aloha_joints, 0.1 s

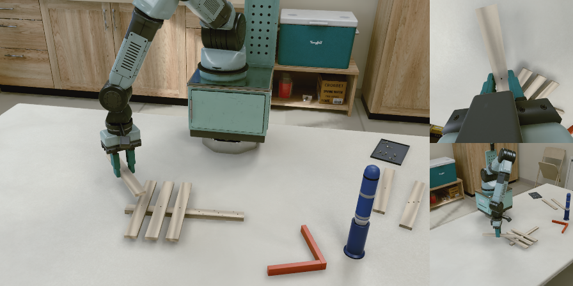R joints 9 52 -28 117 57 26 59, 356 -249 71, -1 0 -100, -65 76 0, 30. Camera 1276 149 682, -87 -14 -47, -16 99 1
[0.152, 0.914, -0.489, 2.036, 0.998, 0.453, 1.024, 0.32]

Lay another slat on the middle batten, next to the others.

[0.013, 0.918, -0.495, 2.057, 1.067, 0.445, 1.237, 0.00]
